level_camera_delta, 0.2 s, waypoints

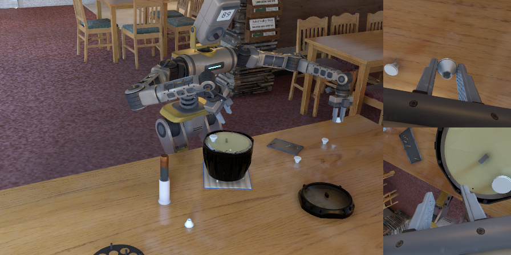R 153 739 1640, 39 84 38, -52 54 -66, 43. L 752 914 2014, -4 99 -14, 93 8 35, 31. Base. Camera 991, 1 44 90, 100 -2 0

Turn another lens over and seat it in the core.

R522486517522505479500 L458477474483510504490 B500500500
